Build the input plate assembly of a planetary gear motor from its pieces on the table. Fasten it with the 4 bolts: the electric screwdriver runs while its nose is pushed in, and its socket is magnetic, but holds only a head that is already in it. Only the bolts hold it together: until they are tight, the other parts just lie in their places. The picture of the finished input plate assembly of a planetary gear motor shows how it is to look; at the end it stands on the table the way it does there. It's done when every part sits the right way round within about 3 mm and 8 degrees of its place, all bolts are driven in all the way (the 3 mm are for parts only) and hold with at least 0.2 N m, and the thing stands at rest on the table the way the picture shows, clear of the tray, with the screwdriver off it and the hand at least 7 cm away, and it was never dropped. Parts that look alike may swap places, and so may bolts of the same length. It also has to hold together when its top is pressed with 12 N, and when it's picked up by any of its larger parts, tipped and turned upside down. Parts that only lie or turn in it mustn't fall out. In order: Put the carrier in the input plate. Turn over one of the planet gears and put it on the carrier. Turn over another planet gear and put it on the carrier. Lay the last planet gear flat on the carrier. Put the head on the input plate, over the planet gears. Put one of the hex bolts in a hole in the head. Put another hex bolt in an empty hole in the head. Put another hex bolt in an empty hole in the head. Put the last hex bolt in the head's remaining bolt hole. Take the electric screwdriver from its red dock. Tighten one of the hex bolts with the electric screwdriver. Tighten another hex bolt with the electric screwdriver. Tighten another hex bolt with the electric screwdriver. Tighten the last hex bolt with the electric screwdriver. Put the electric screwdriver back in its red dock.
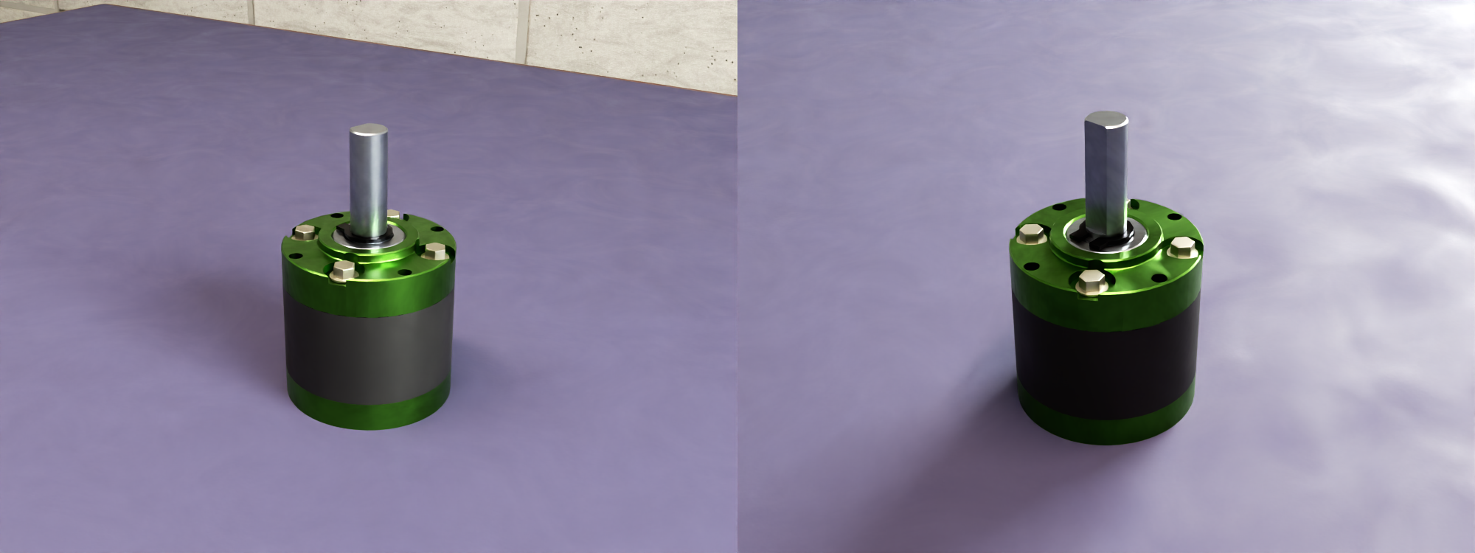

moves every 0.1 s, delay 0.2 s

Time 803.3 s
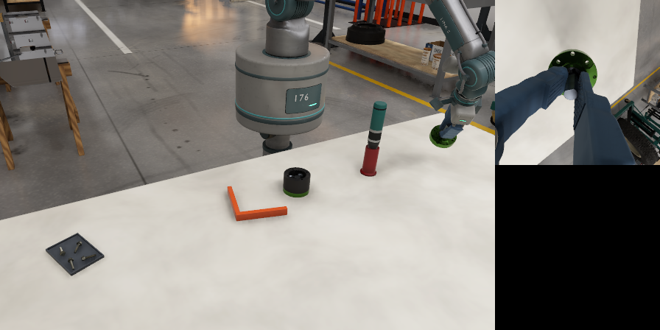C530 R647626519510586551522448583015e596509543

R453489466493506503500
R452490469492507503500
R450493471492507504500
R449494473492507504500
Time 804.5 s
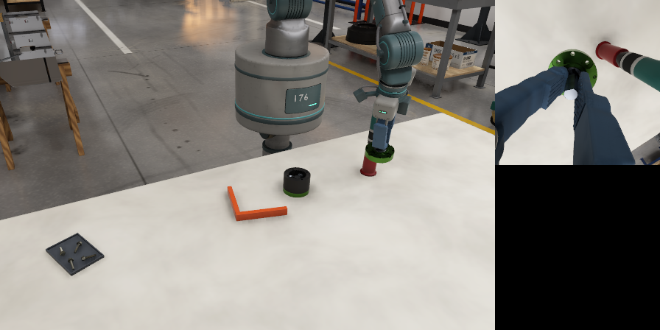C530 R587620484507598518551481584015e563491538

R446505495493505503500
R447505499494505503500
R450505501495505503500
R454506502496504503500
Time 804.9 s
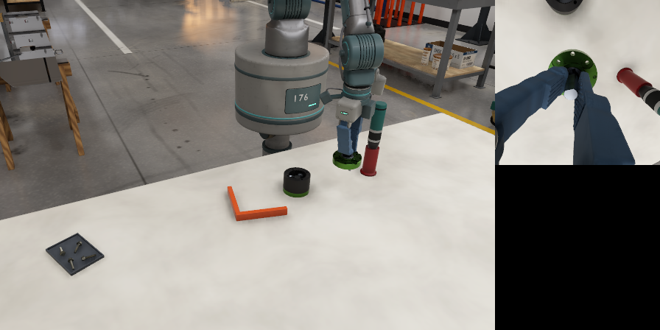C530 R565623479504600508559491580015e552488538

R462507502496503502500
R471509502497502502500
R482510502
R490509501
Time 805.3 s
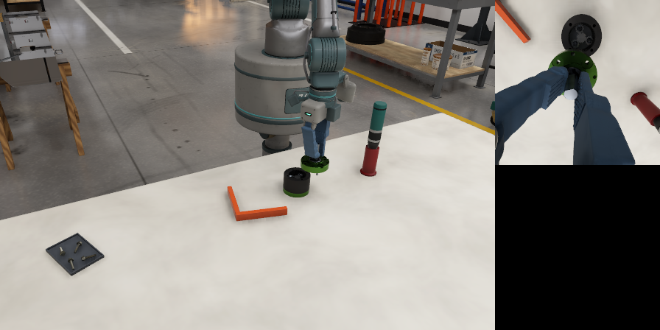C530 R546626480502600502564498577015e542487538

R496504500
R499500501
hold
hold
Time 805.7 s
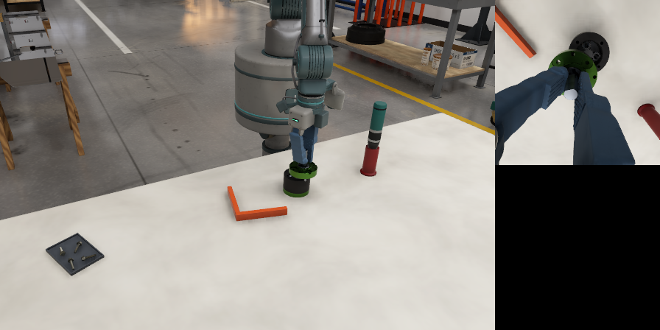C530 R541630480500600501565499576015e540489536

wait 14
R499498506
R497499513499501500500
R495499517
R495499518
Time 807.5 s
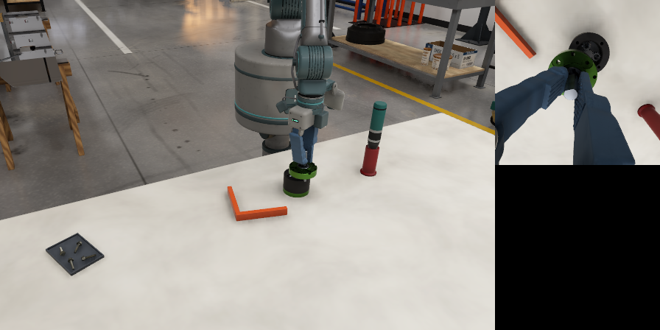C530 R541631480500600501565499576015e540489536

R496500514
R497503510
R498506506
R499507503
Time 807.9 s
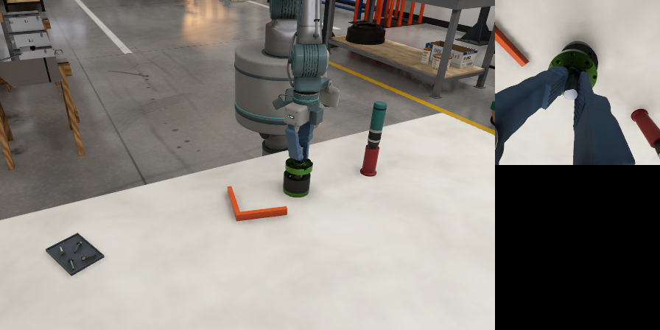C530 R539631487500600500566500576015e539486538

R500503502
hold
hold
hold
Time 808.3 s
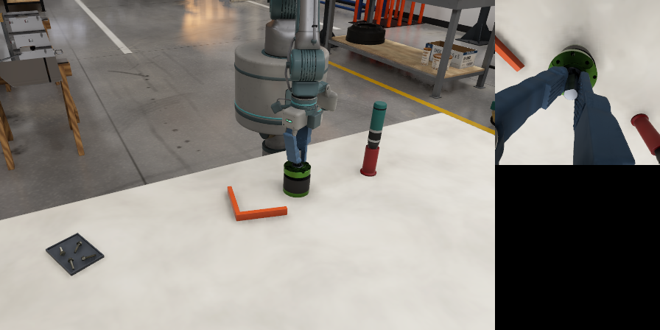C530 R538635488500600500566500576015e538488537

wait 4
R501499502
R501501502
R501501502
R500500501
R500500501
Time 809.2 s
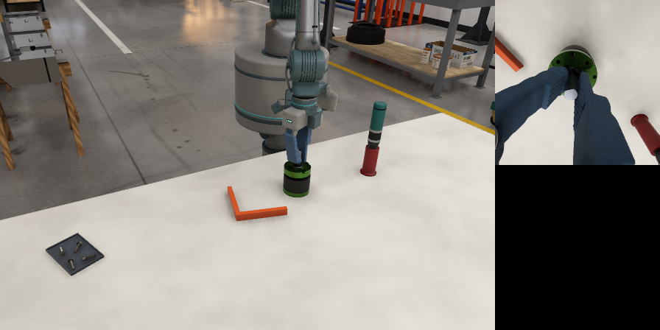C530 R538635488500600500566500576015e538488537

R500501501
R501501501
R501500501
hold
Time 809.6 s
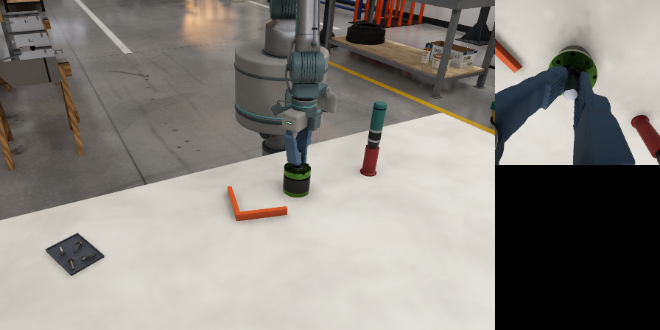C530 R538636488500600500566500576015e538489536

R500499501
R500499501
hold
R500499501
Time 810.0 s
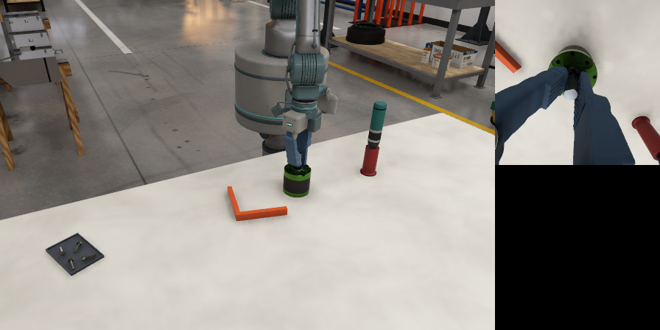C530 R538637488500600500565500576015e539490535

hold
R500500501
R500501501
R501502501
R500498501
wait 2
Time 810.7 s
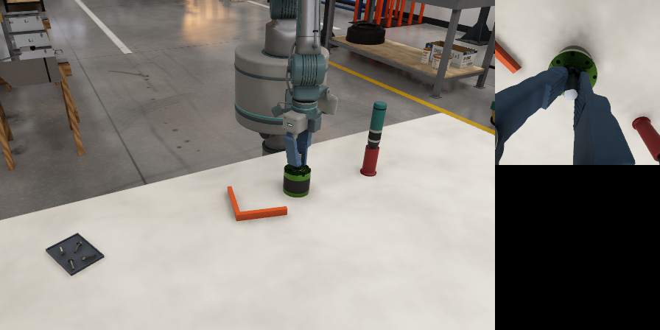C530 R538637488500600500566500575015e539490535

hold
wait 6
R501499501500500501514
hold
hold
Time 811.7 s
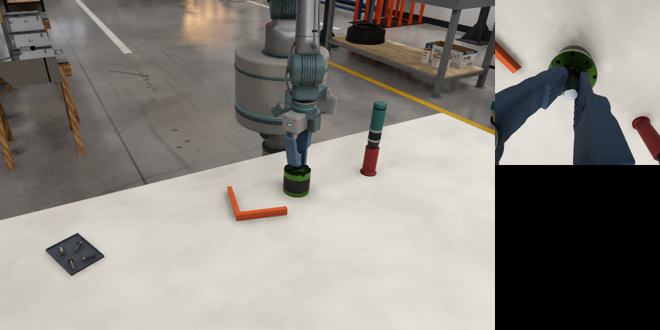C530 R538637488500600500566500576015e538490535

hold
R500498502
hold
R501496502
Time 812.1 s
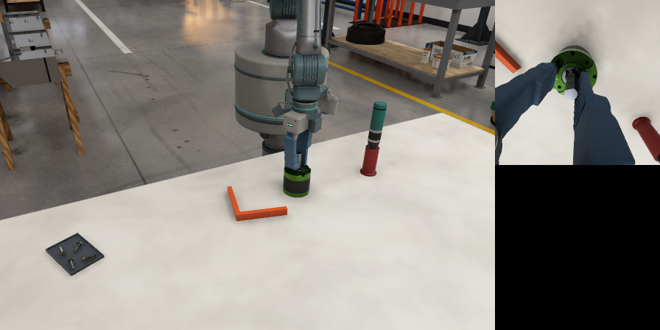C530 R539637488499600500566500576029e539490535

R502494503
R502491503
R500488502
R500484501
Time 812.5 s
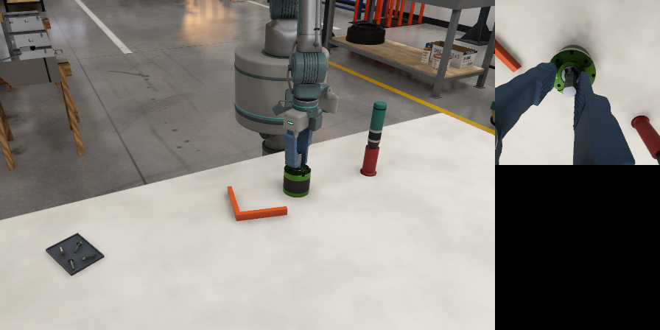C530 R539636488499600500566500576029e539489536

R500481501
R500481502
R500482502
R500487502
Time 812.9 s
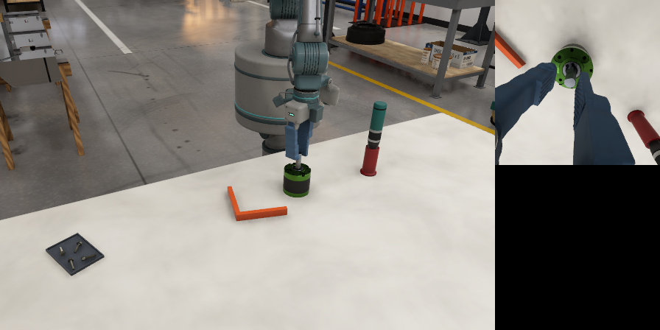C530 R539630489499600500566500576029e539485539

hold
R501498501
hold
hold
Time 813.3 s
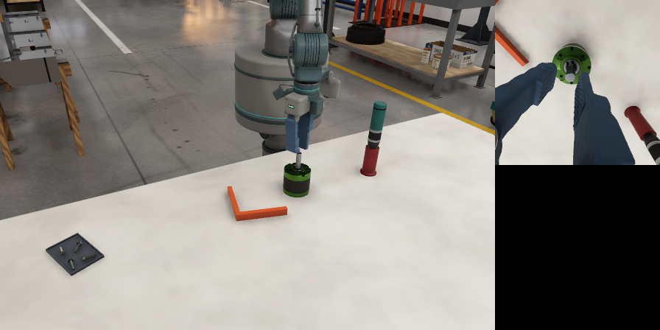C530 R539626489500600500566500576029e539482542

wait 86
R500497501
R500493501
R500489501
R500485502
R500483502
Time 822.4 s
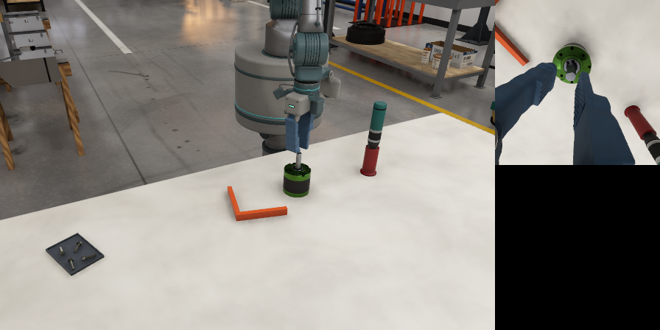C530 R539625489499600500565500576029e539481542

R500487501
hold
hold
hold
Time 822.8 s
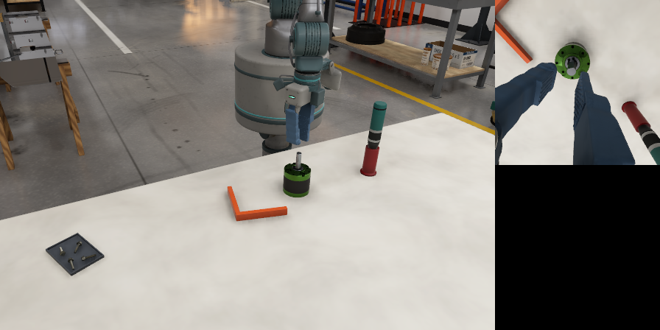C530 R539619489500600500565500576029e539478546

hold
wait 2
B500499500
B500492500
B500481500
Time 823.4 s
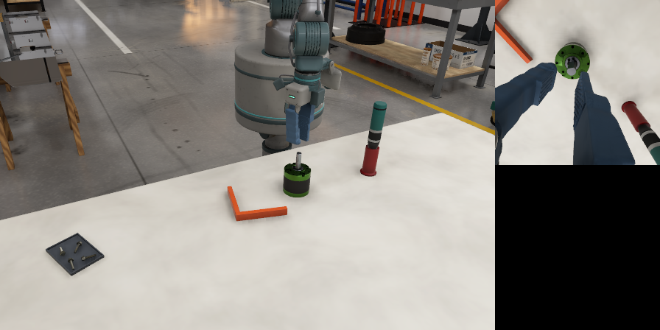C530 R539619489499600500566500576029e539478546

B500468500
B500457500
B501447500
B501440500
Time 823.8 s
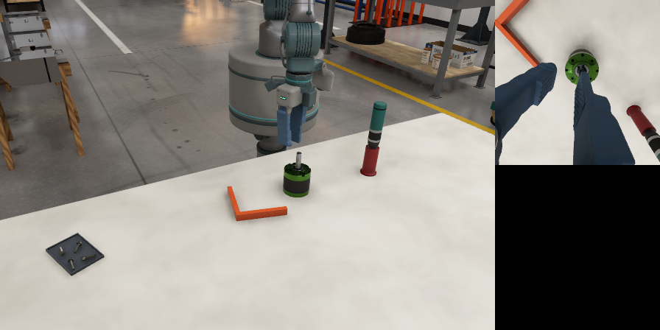C530 R531619485499600500566500576029e533478543

B501434501
B500431501
B500430500
B500432500
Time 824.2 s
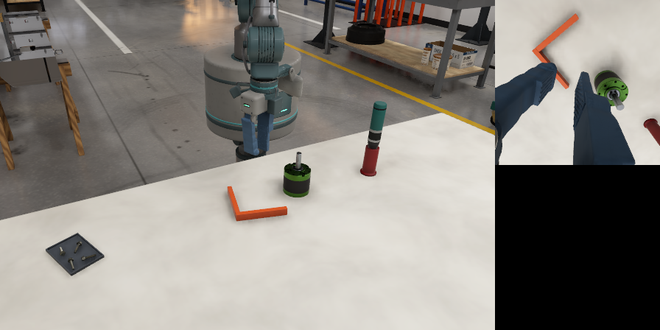C530 R509619473499600500565500576029e512478532

B501436500
B501443500
B501452500
B500463500
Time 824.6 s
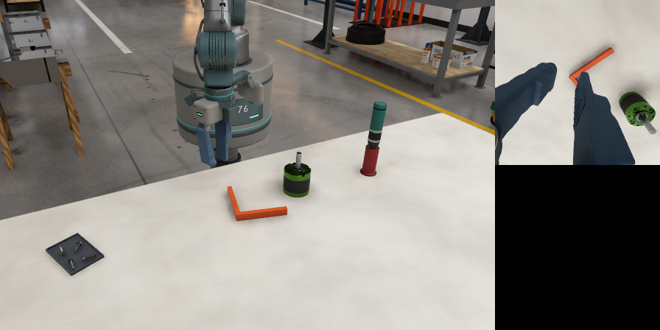C530 R484619461500600500565500576029e487478519

B500474500
B500487500
hold
hold
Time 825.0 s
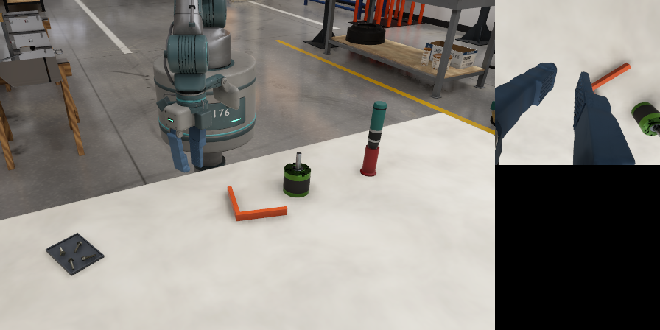C530 R472619454500600500565500576029e473478512

hold
hold
hold
hold
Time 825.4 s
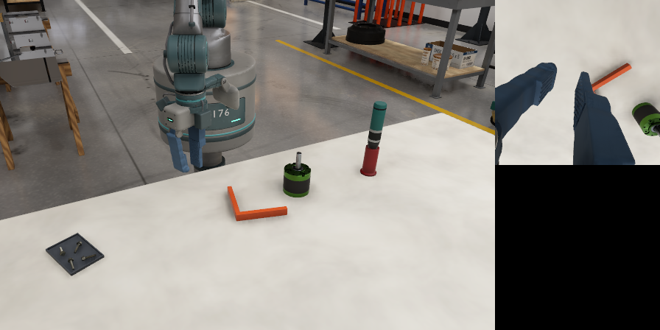C530 R472619454499600500565500576029e472478511

hold
hold
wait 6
R496498499500499501500
R490497497500499502500
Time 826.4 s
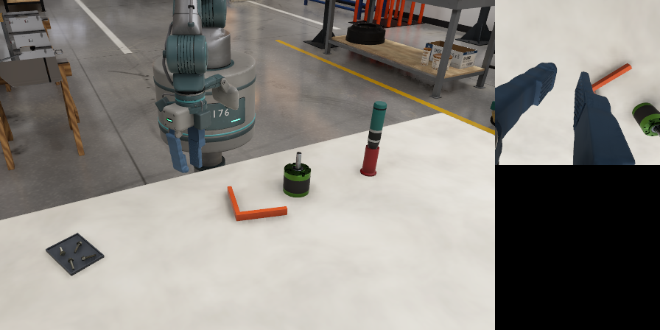C530 R472619454499600500565500576029e472478511

R479501493501497504500
R470507489502494507516
R462513487503491511500
R458514486503490515500
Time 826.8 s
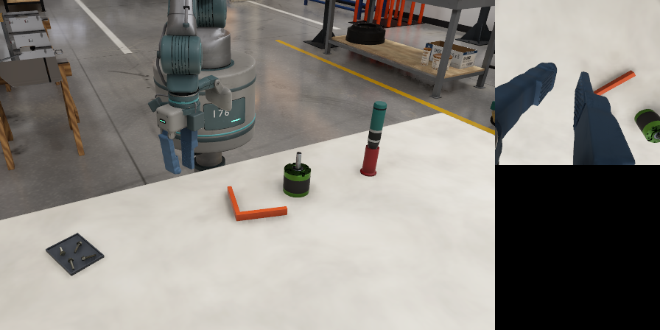C530 R466620452496600501563502578029e471479510

R457515487503489517500
R459515486503488517500
R460515486503488517500
R461515486503488517500
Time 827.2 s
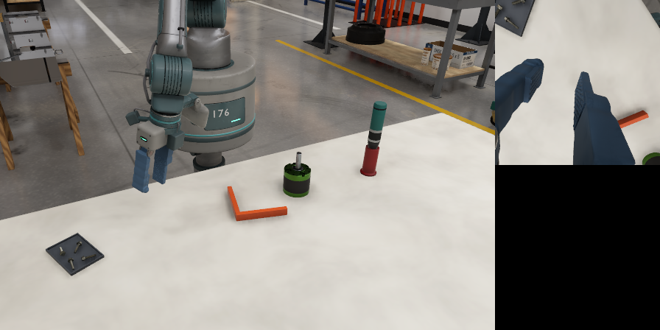C530 R449626446476597505550508586045e468487503

R462514487503488517500
R462514486503488517500
R460515485503488517500
R458516484503487517500
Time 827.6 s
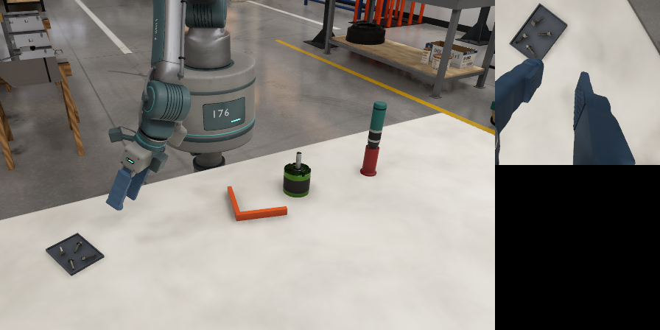C530 R433633441455589504532512594045e466497496

R458516485502488516500
R461516487502490514500
R467515489501492511500
R474513490501494509500
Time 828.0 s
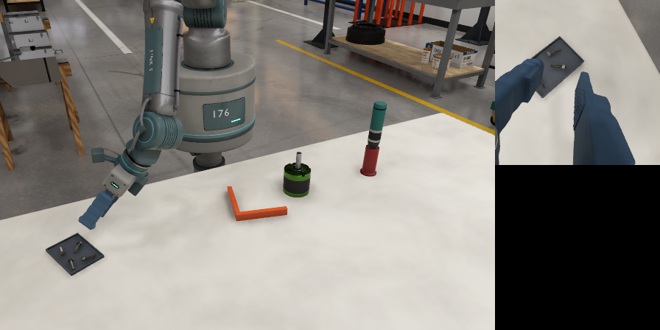C530 R416640435437577500513512598045e463510489

R482512493
R490511497500498503500
R496507500
hold
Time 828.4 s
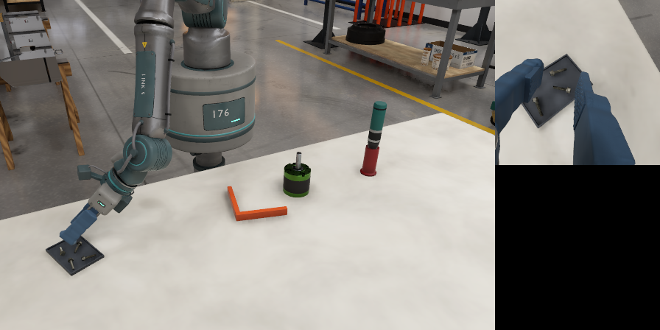C530 R406646431430571497506510599045e459520486

R500499501
hold
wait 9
R500501501
R500504500500501500500
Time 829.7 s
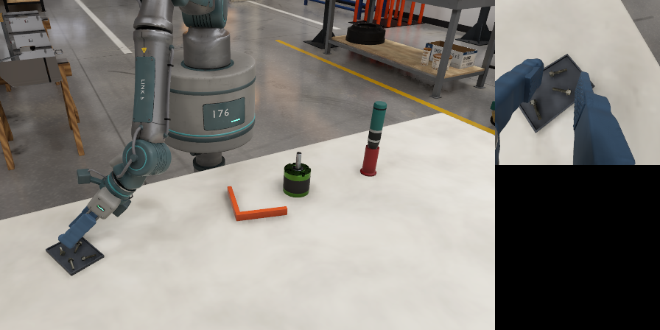C530 R405648431429570496505511599045e458522485

R500507500
R501507501
R501506501
R501505501
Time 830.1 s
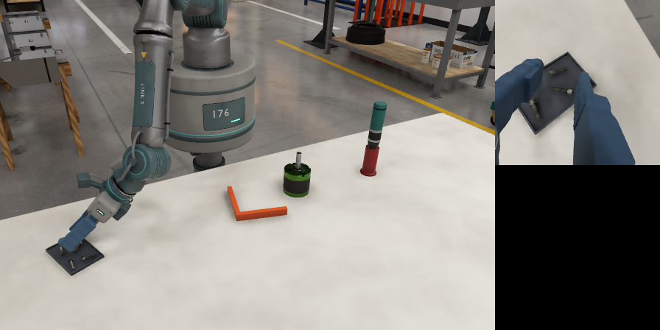C530 R405650430429570497506510599045e458524484

R500503500
R500501499
R500498498
R500498497
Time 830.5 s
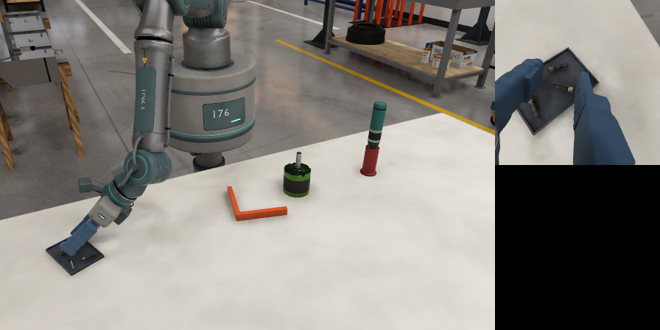C530 R405653430429570497506510599045e458527484

R500498496
R500499496
R500499497
R500499497
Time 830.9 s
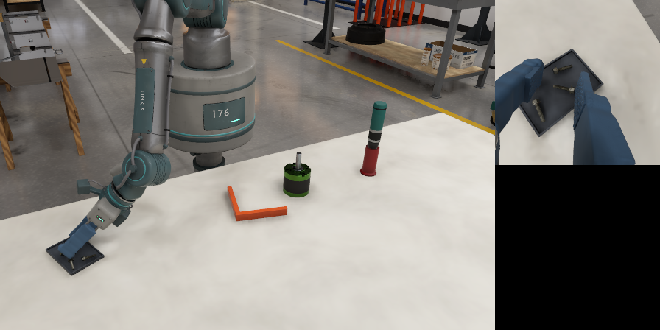C530 R405653428429570497506510599045e458528483

hold
R500498499
R500497501
R501496503
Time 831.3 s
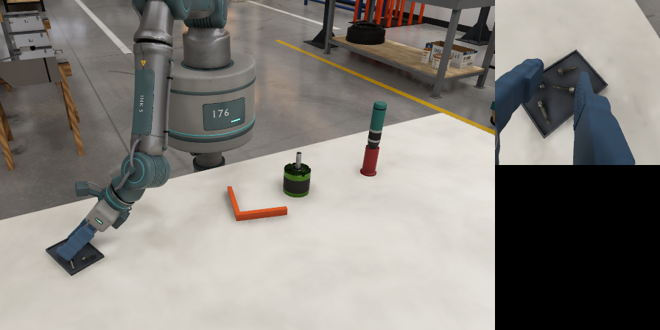C530 R405653427429570497506510599045e458529483

R501494504
R501492502
R500489501
R500486501
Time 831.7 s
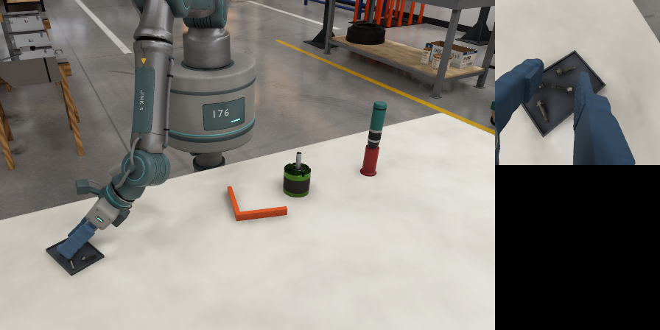C530 R405652427429570497506510599045e458528483

R500488502
R501493502
R501497501500501500500
hold
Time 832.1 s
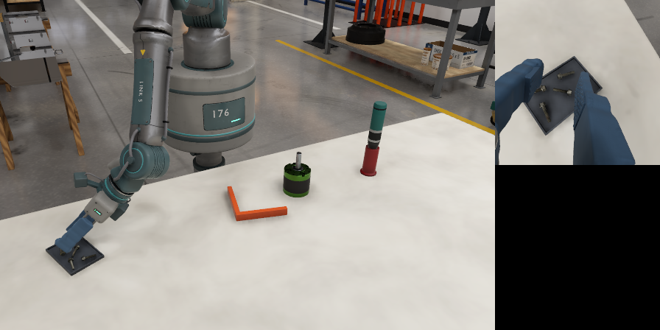C530 R405648428429571497506510599045e459524484

R500499501
hold
hold
hold
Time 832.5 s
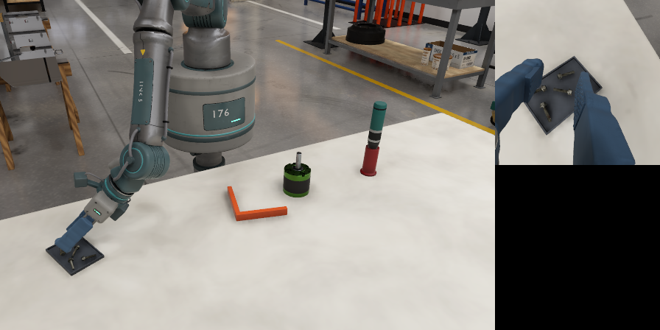C530 R405648427429571497506510599045e459524484

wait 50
R500497501499500499500
R500494501498503498500
R500492501496507497500
R500493501495512496500
R500497502494516494477
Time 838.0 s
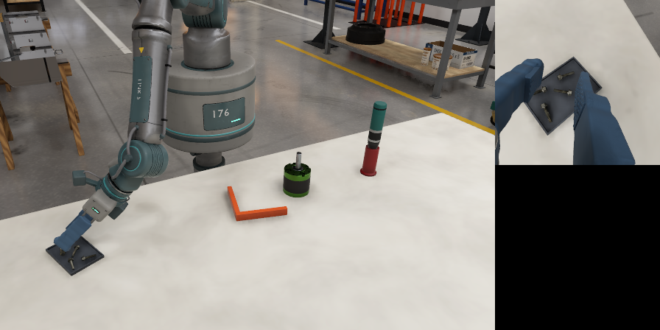C530 R405646427430572498509512599045e458523485

R501499503493517493500
R501499503493517493500
R501498502493517493500
R501499502493517492500
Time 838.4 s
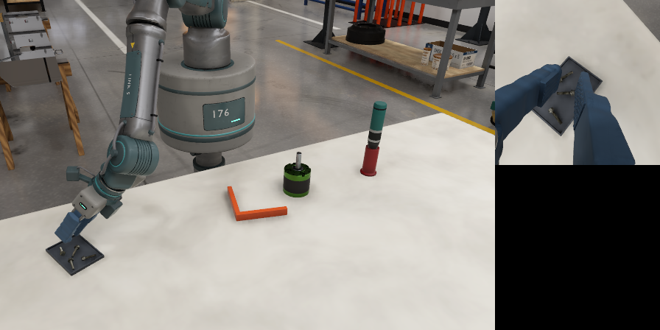C530 R405646428437577506532519593022e456523485

R501499502493517492500
R501498502493517492500
R502498501494517492500
R502499501494517492500
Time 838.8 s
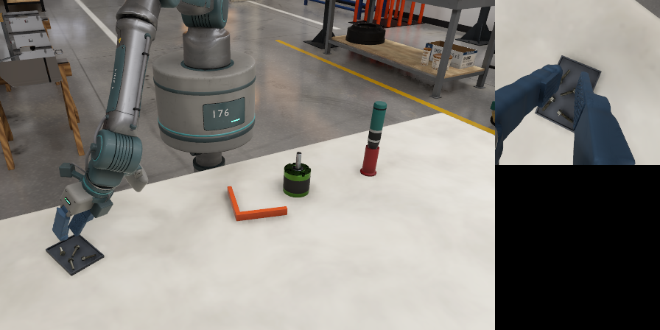C530 R405646428447584512555523580022e453523486

R502500502494517492500
R502499502494517491500
R502498501494516491500
R501499500495516491500
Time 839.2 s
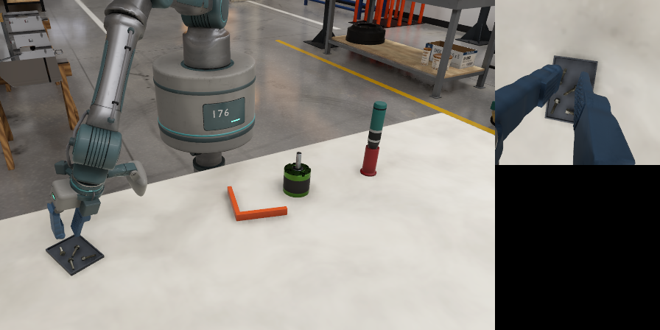C530 R406646428460590516575522562022e449523486

R502499501495517491500
R502500501495517491500
R502499501495517491500
R502499501495516490500
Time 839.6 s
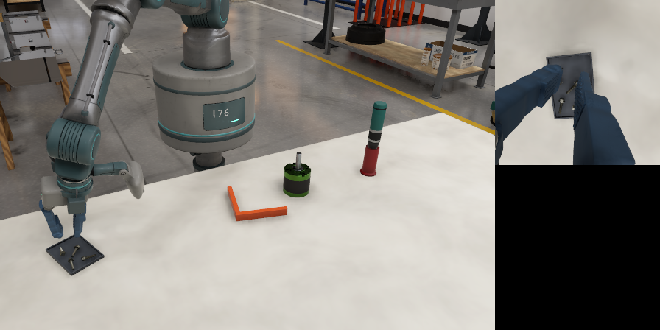C530 R406646427476596516590516540022e444524488

R502498501495516490500
R502498501496517490500
R502499501496517490500
R502499500496516490500
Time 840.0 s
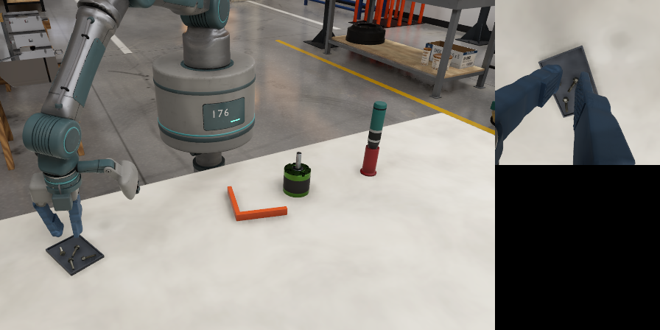C530 R407646427493599513598505517022e439524489

R502499500496516490500
R502499500497516489500
R502499500497517489500
R503498500497517489500
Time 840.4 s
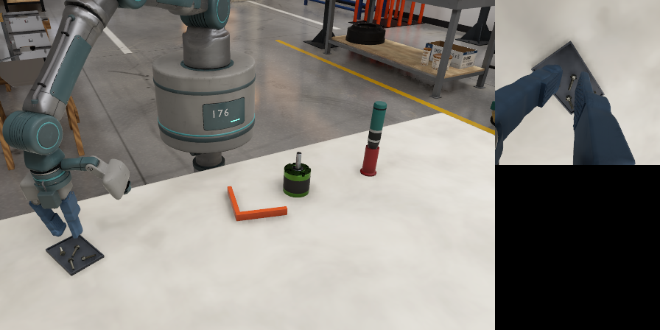C530 R408647427509599508599491493022e433524491

R503498501497516489500
R502499501497516489500
R501499501498516489500
R502498500498516489500
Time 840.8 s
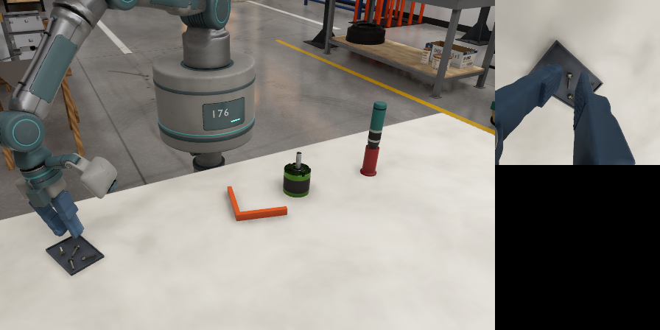C530 R409646426525597500593476471022e428526494

R502497499498516489500
R502497499498516489500
R502498499498516488500
R502498500498516488500
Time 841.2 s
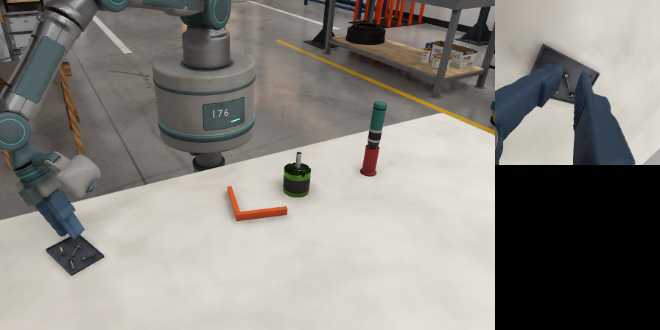C530 R409646426539592490579461452022e422527496

R502497500498516488500
R501497500499516488500
R501497499499515488500
R501498500499515488500
